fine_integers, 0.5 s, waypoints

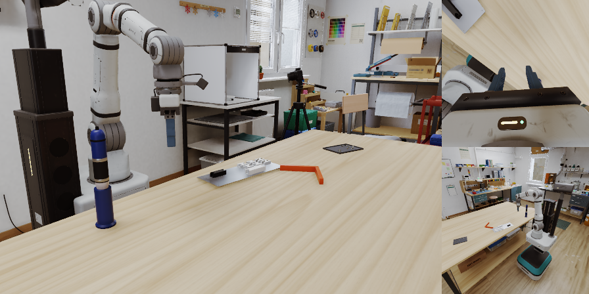R -19 -434 940, 1 0 -100, -65 -76 0, 44. Base. Camera -601 -1089 1147, 74 62 -25, 64 -77 0
-1921,-43417,94010,-29457,10888,-153,4387,0,0,0

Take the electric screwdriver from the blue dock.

-9604,-42012,100010,-25118,18840,-17,5966,43,-6,-7
